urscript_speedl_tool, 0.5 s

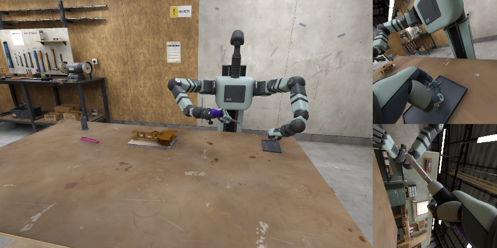R 210 344 961, 39 44 -81, 68 -73 -6, 0, tips 30 55 86, 17 30 59, 5 30 59, -8 26 56. L 507 497 1084, 12 91 40, 80 16 -58, 0, tips 15 -33 90, 16 -43 92, 5 -38 53, -9 -36 47. Base. Camera 526, 0 34 94, 100 0 0

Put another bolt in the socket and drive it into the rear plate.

speedl(in_tool([0.025, 0.011, 0.016, 0.00, 0.00, 0.00]), a=5) # right
rq_move(255) # right
set_thumb([0.000, 0.000, 0.000]) # right
set_index([0.000, 0.000, 0.000]) # right
set_middle([0.000, 0.000, 0.000]) # right
set_ring([0.000, 0.000, 0.000]) # right
speedl(in_tool([-0.003, -0.006, -0.007, 0.22, 0.15, -0.42]), a=5) # left
rq_move(255) # left
set_thumb([0.000, 0.000, 0.000]) # left
set_index([0.000, 0.000, 0.000]) # left
set_middle([0.000, 0.000, 0.000]) # left
set_ring([0.000, 0.000, 0.000]) # left
set_base([0.000, 0.000, 0.000])
